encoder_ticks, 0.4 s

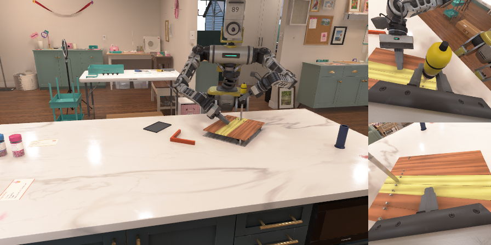R joints 45 22 -49 68 -88 57 -63, 545 -19 54, 16 80 -58, 98 -19 0, 0. L joints 60 28 -51 75 -72 92 105, 463 62 176, -34 -70 -63, -90 44 0, 31. Torso joints 386. Base. Camera 1980 -114 559, -94 -10 -34, -11 99 2
2561,2300,1485,2823,1041,2696,1334,0,2727,2372,1462,2902,1228,3097,3242,31,386,0,0,2048

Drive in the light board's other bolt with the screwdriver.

2561,2299,1483,2819,1040,2697,1333,0,2722,2373,1461,2902,1227,3094,3238,22,386,0,0,2048
